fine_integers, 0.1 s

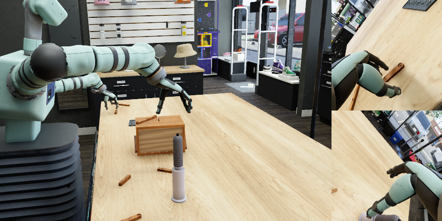R 545 -330 260, 0 0 -100, 100 0 0, 81, tips 13 -10 103, 18 89 104, 3 89 105. L 341 630 35, 0 0 -100, -100 6 0, 31, tips 12 -10 105, 13 -69 106, 5 -37 62. Base. Camera 354 -1327 543, 16 95 -27, 98 -17 -3
54527,-33010,26038,22189,22209,-75,8060,1263,-1028,10332,1783,8899,10428,339,8948,10526,34069,63019,3460,-21560,22849,-17,3085,1234,-954,10498,1273,-6923,10576,523,-3674,6194,0,0,0

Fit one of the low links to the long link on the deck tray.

54537,-32997,26035,22197,22211,-2,8060,1259,-1023,10333,1785,8896,10429,338,8945,10527,34208,62982,3686,-23109,21297,-12,3459,1234,-654,10498,1273,-7223,10576,522,-3675,6205,0,7,0
